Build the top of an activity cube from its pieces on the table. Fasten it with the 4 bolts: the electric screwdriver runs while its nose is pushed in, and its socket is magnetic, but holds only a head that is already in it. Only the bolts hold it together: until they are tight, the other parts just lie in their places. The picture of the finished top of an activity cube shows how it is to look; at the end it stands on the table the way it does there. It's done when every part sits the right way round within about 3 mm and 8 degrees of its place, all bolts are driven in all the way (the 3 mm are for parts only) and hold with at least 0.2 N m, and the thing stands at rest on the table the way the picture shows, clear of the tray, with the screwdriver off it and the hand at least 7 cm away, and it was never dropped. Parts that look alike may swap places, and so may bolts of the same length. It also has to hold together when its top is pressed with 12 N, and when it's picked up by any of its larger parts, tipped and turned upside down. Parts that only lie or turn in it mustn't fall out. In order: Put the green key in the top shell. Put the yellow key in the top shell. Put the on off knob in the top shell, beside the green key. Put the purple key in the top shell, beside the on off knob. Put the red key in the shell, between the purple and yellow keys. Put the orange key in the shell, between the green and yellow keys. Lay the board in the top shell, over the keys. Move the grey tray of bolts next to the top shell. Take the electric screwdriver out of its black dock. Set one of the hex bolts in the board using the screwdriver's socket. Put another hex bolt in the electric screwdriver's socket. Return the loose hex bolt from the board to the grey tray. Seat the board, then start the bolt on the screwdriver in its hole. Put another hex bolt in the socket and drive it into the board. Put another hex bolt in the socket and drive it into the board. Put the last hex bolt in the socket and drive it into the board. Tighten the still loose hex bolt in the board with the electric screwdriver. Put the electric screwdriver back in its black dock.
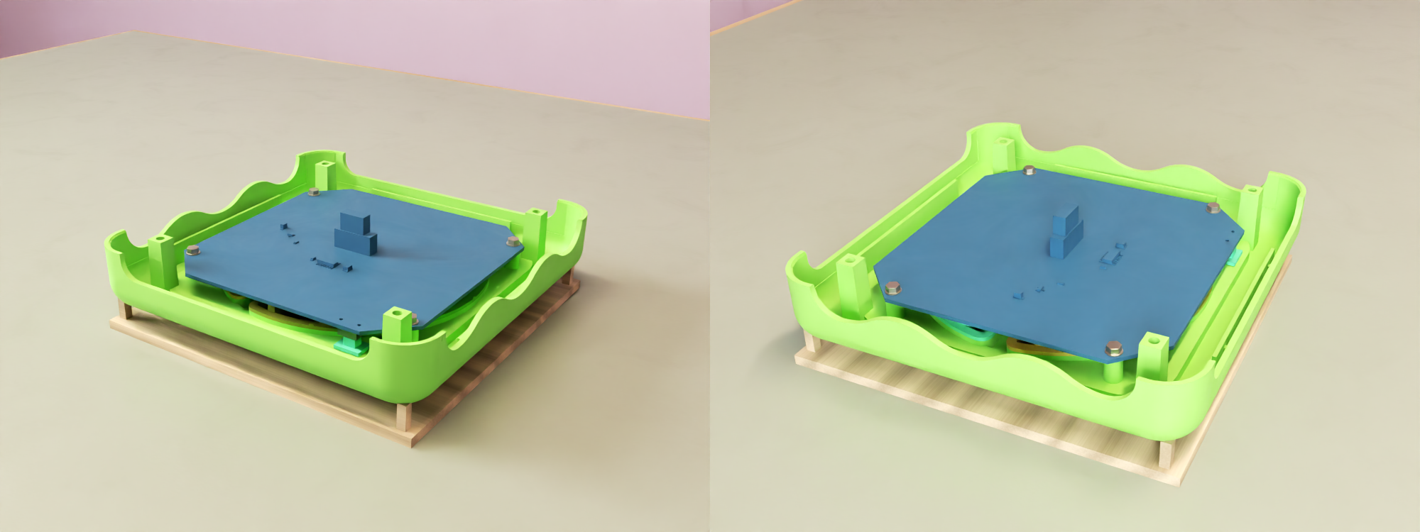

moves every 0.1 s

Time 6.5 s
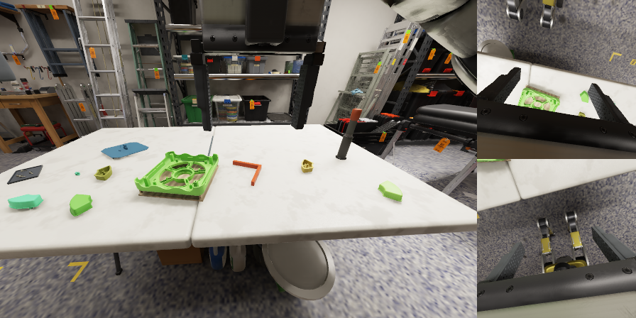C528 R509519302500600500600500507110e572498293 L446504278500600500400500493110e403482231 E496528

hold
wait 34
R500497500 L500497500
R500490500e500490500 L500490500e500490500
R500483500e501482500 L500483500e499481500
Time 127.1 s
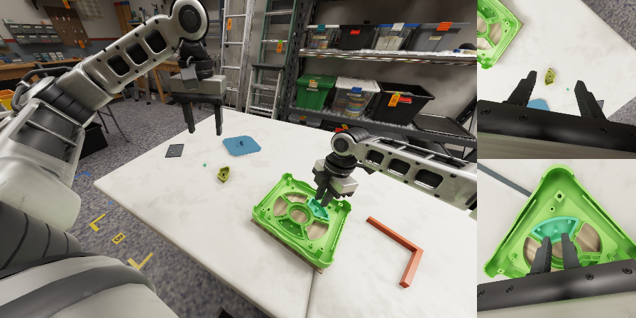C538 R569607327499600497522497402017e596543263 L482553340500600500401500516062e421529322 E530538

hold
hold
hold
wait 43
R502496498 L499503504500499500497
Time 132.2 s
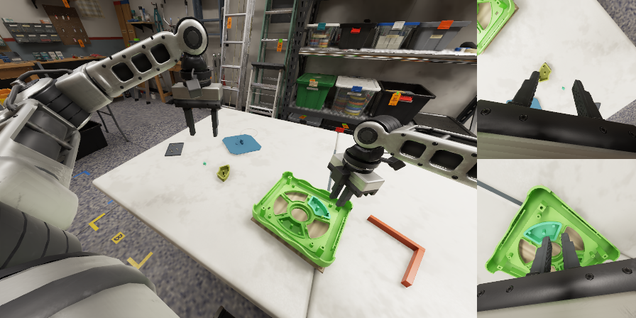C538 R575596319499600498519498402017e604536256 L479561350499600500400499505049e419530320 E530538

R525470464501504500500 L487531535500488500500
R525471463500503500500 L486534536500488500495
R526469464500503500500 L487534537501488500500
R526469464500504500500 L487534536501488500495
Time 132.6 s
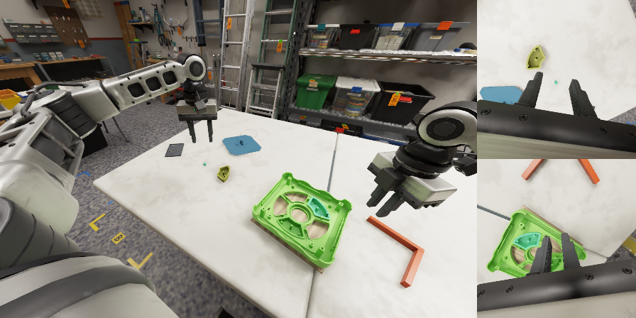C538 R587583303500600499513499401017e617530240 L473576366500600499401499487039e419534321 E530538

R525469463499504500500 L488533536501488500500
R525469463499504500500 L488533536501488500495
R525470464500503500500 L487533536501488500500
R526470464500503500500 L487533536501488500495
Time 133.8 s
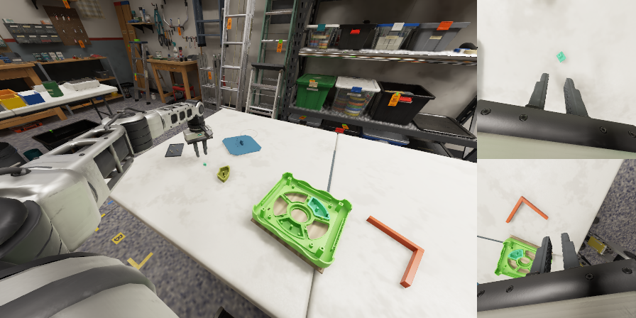C538 R613552266500600500500500400017e627523200 L461613397500600499414499449026e441547329 E530538

hold
L501500500
hold
hold
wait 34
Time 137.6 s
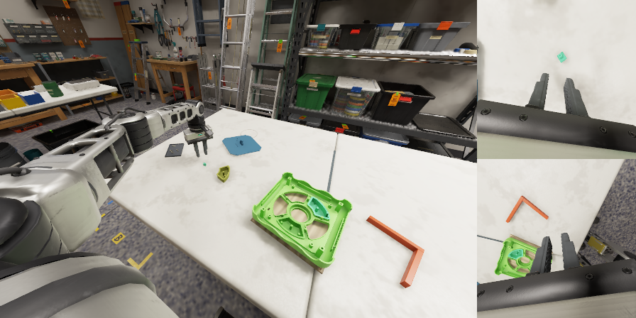C538 R613552266500600500501500400017e627523200 L461613397500600500414499449026e441547329 E530538

L498503494
L496507486
L493510480
L493511476
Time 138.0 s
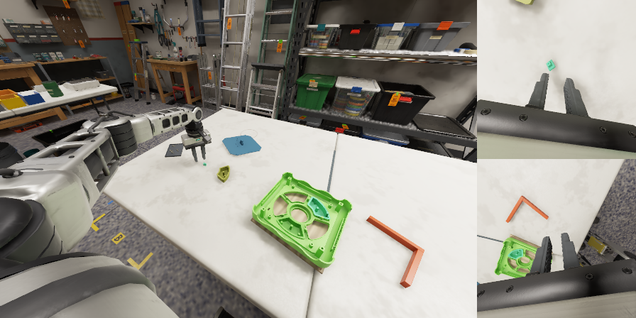C538 R613552266500600500501500400017e627523200 L459616390499600500414499449026e433548326 E530538

L493510477
L494507482
L497504490
L499502496
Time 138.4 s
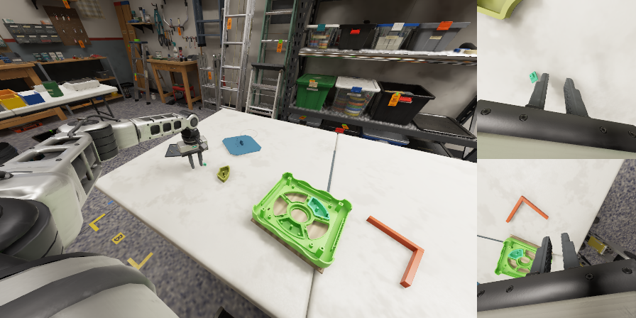C538 R613552266500600500501500400017e627523200 L457619384500600500414500449026e424549322 E530538

hold
hold
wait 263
L500497500500505500500
L500492500500512500500
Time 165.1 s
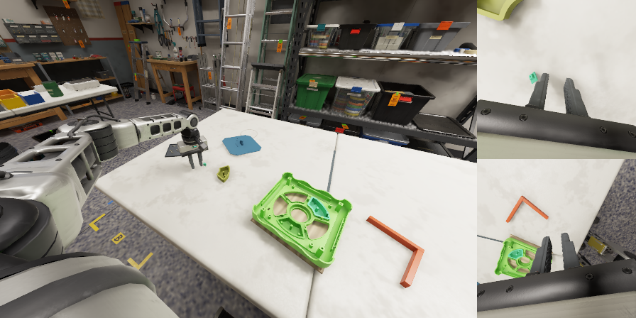C538 R613552266500600500501500400017e627523200 L457618384500600500412499452026e424548322 E530538

L500487500500519500500e497492500
L500484500500526500500
L500481500500530500500
L500480500500530500500
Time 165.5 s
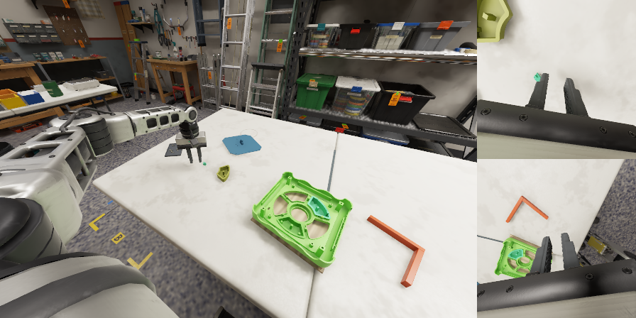C538 R613551266500600500501500400017e627522200 L457611384499600500401499487026e422545322 E530538

L501482501500530500500
L502485501500531500500
L504490503500531500500
L506495505500531500500e509496504
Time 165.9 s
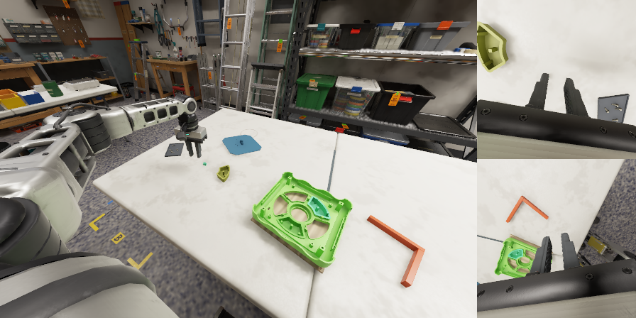C538 R613551266500600500501500400017e627522200 L458604384500600500406500533026e422543322 E530538

L508499506499531500500
L509501507500531500500
L509502507500531500500
L509500507500531500500
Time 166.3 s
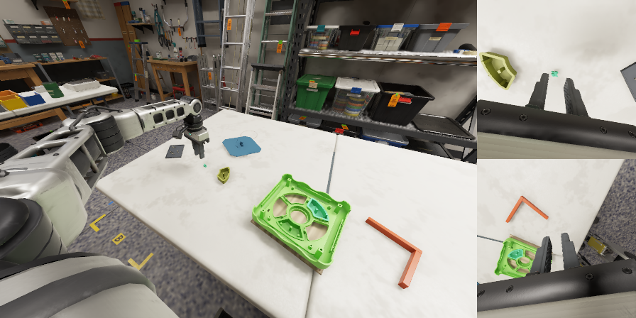C538 R613554266500600500501500400017e627523199 L461607387500600500431500573026e428545325 E530538

L509499506500531500500
L509500506500531500500
L508500507500531500500
L509500507501531500500
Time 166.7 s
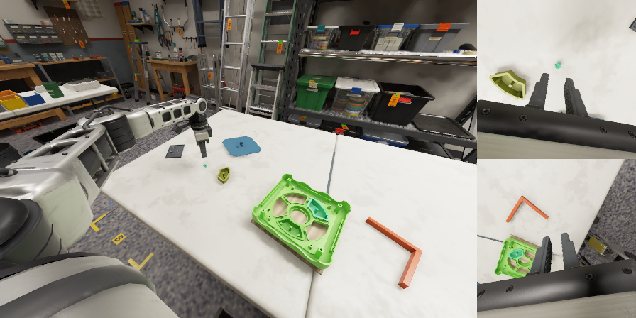C538 R613554266500600500501500400017e627523199 L465607390500600499472501596026e433546327 E530538

L509500507501531500500
L508500507500531500500e513497505
L508500507500531500500
L508500507500530500500
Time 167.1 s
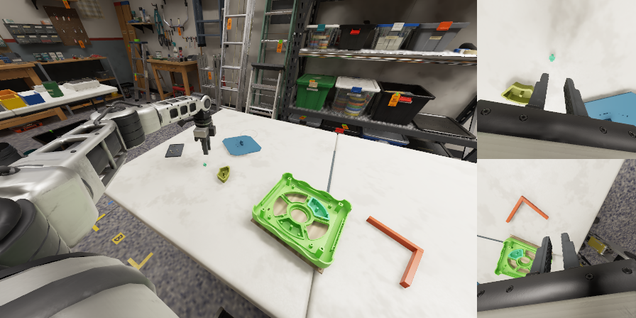C538 R613552266500600500501500400017e627523200 L469605394500600500519500598026e439544329 E530538

L507504505500531500500
L505509503500531500500
L502514502500531500500
L501518501501531500500
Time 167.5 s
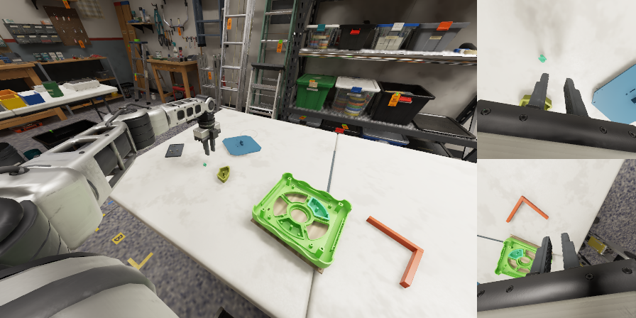C538 R613552266500600501501501400017e627523200 L472609395500600499562501579026e444546330 E530538

L500520500501530500500
L500518500500529500500
L500515500500524500500
L501511500500518500500
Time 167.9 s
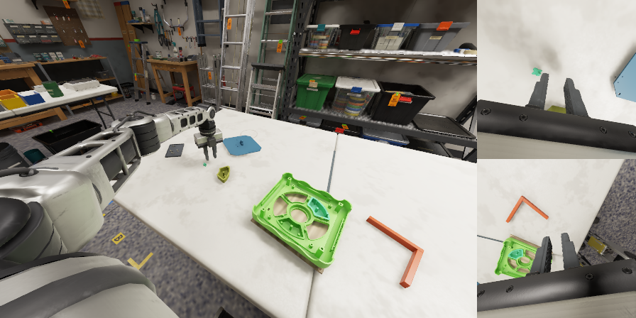C538 R613552266500600500501500400017e627523200 L472617395500600500589500546026e445550329 E530538

L500507500500510500500
L500503500500504500500
hold
hold
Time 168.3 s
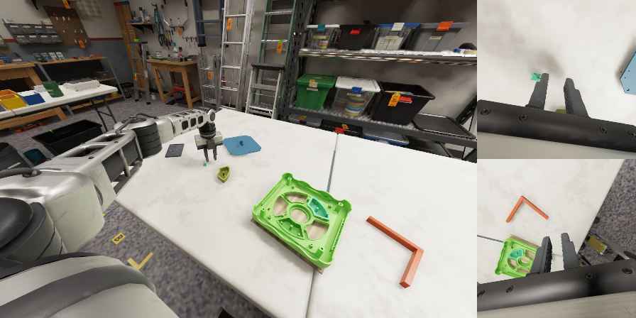C538 R613552266500600500501500400017e627523200 L472618395500600500593500537026e446550329 E530538

hold
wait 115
L500496500500497500503
L500489500500491500500e497491501
L500481500500485500497
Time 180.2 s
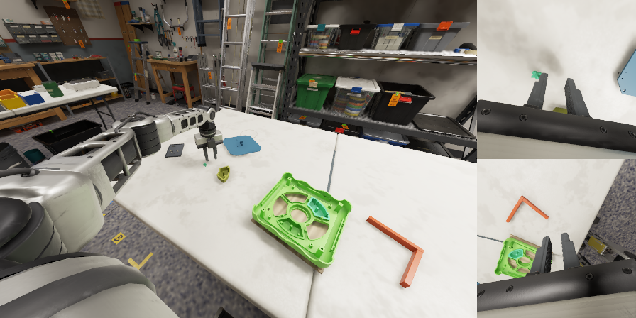C538 R613553266500600500501500400017e627523200 L472616395500600500590500543029e445549329 E530538

L499475500500479500500
L496475498501474500500
L492480495501472500500
L488489493500471500500
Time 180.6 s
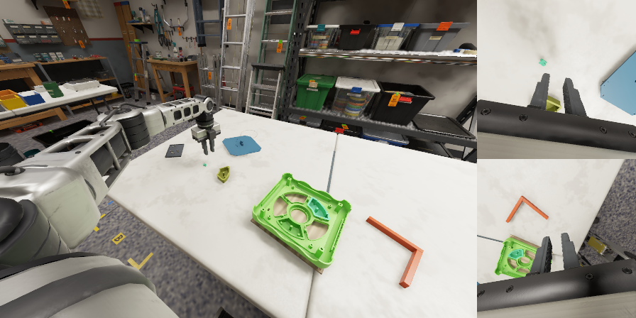C538 R613553266500600500501500400017e627523200 L470607394500600501568500573023e439545329 E530538

L487496491500471499500
L488504491500472499503
L490512494500474500500
L495517497500477500496
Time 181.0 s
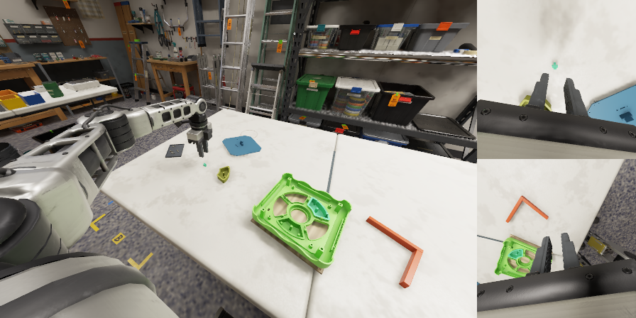C538 R613553266500600500501500400017e627523200 L465608391500600501532499595026e432546326 E530538

L498517499500482500500
L499512500500489500500e502501500
hold
L501501500
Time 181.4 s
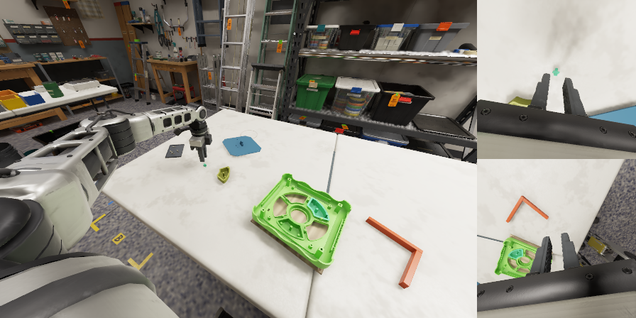C538 R613553266500600500501500400017e627523200 L464613391500600501514499599022e432547326 E530538

L501501500500500500500
L500500500
hold
hold
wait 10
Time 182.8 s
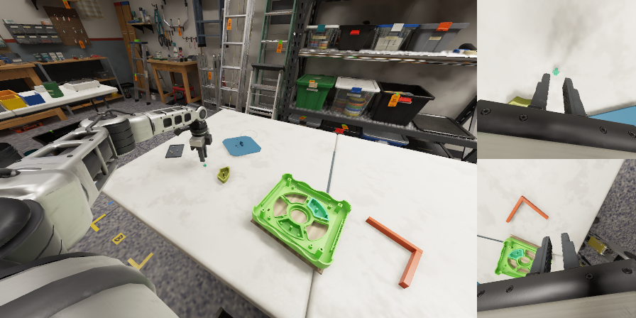C538 R613553266500600500501500400017e627523200 L464613391500600501514499599022e432547326 E530538

L500502500
L500509500
L500517500500499500500
L500519500
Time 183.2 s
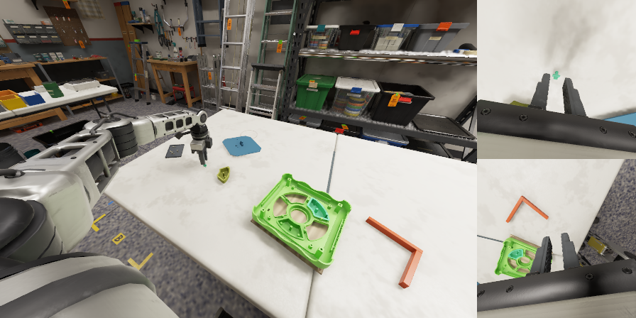C538 R613553266500600500501500400017e627523200 L464619391500600501514499599022e433549326 E530538

L500517500501499500500
L500514499
L500510500
L500505500
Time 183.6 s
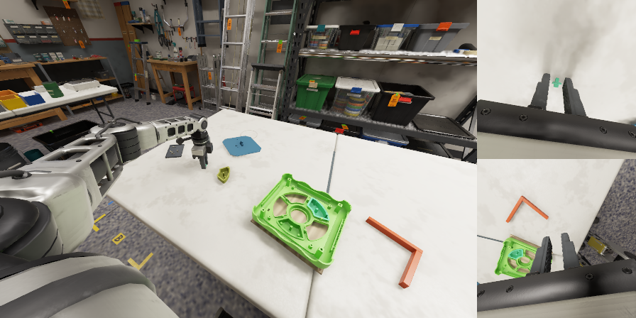C538 R613553266500600500501500400017e627523200 L464624390500600502513498599022e434552326 E530538

hold
L500500500
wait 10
L501500500
hold
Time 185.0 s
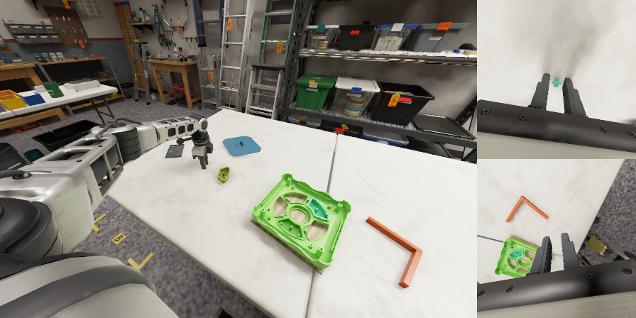C538 R613553266500600500501500400017e627523200 L464624390500600502513498599022e434552326 E530538

hold
L500500500500500499496
hold
L500500500500500500496
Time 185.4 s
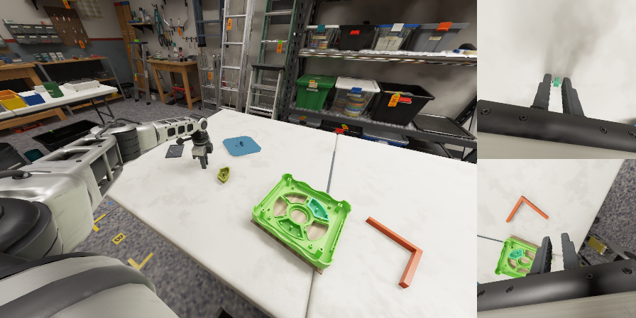C538 R613553266500600500501500400017e627523200 L464624390501600502513498599014e434552326 E530538

hold
L500500500500500500496
hold
L500500500500500500497
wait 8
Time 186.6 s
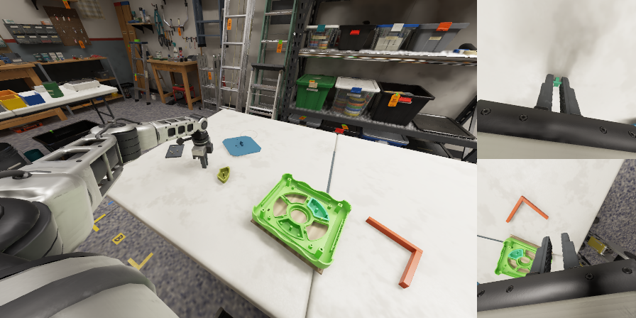C538 R613553266500600500501500400017e627523200 L464624390500600502513498599012e434552326 E530538

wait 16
L500497500500499500500
L499488500500497500500
L499481500500492500500
L500483500500482500500
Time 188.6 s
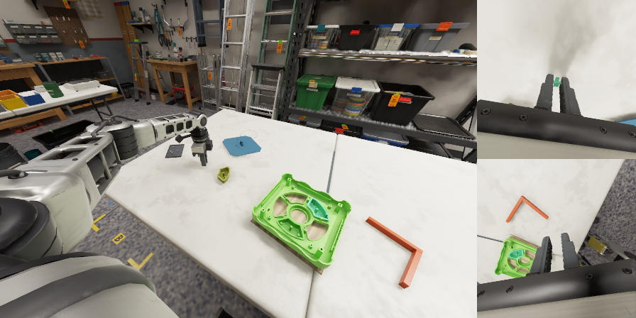C538 R613553266500600500501500400017e627523200 L464619390500600502507498600012e433550326 E530538

L500488500500474500500
L500490500500470500500
L500490500500468500500
L500490499499468499500e499493501
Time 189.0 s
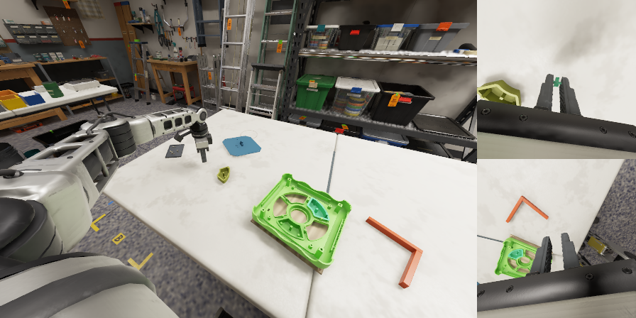C538 R613553266500600500501500400017e627523200 L464614390499600502464498593012e432549326 E530538

L501490499499469499500
L500490500500469500500
L500490500500468500500
L499490500500468500500
